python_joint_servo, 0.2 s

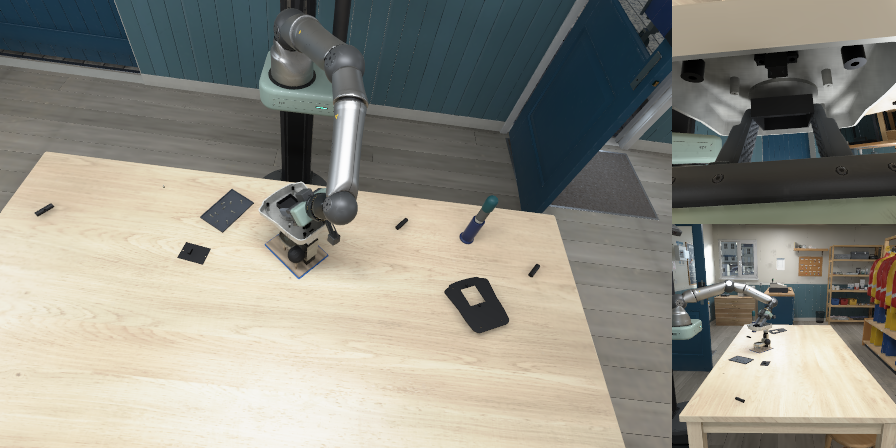R joints -31 70 -35 55 4 98 137, 597 77 961, -48 -54 -69, 75 -66 0, 49. Torso joints 588. Base. Camera 1219 159 1788, -57 4 -82, -7 99 9
arm.servo_j([-0.547, 1.216, -0.613, 0.953, 0.071, 1.711, 2.387])
arm.gripper.move(0.049)
torso.move(0.588)
base.move(0.000, 0.000, 0.000)

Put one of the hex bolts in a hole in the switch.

arm.gripper.move(0.040)
